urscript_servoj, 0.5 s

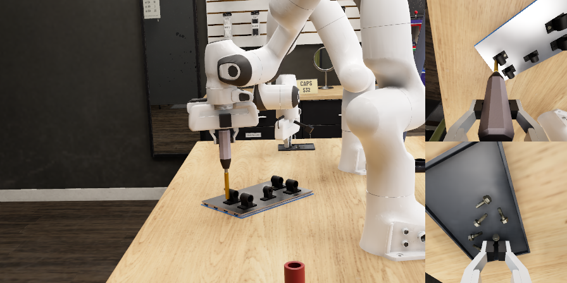R joints -12 27 -30 147 55 16 -74, 308 -682 20, 0 0 -100, 33 94 0, 5. L joints 44 5 -9 132 2 43 -42, 484 58 209, -1 0 -100, -97 -24 1, 33. Camera 285 1829 600, 13 -97 -22, -99 -12 -5
servoj([-0.2058, 0.4677, -0.5214, 2.5709, 0.9672, 0.2724, -1.2896]) # right
rq_move(238) # right
servoj([0.7678, 0.0943, -0.1508, 2.2974, 0.0323, 0.7573, -0.7345]) # left
rq_move(151) # left

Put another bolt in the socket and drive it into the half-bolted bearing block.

servoj([-0.2006, 0.4577, -0.5243, 2.5828, 0.9649, 0.2690, -1.2869]) # right
rq_move(230) # right
servoj([0.7678, 0.0919, -0.1508, 2.2969, 0.0319, 0.7598, -0.7340]) # left
rq_move(183) # left
